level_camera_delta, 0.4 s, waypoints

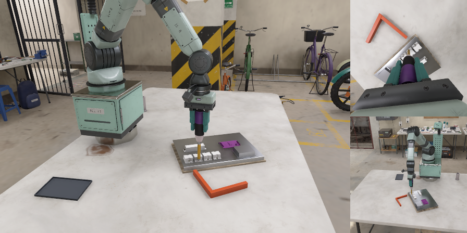R 75 350 766, -1 100 -1, -94 -1 35, 33. Camera 1271, -1 37 93, 100 2 0

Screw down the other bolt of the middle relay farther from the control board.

R500503500500499500467
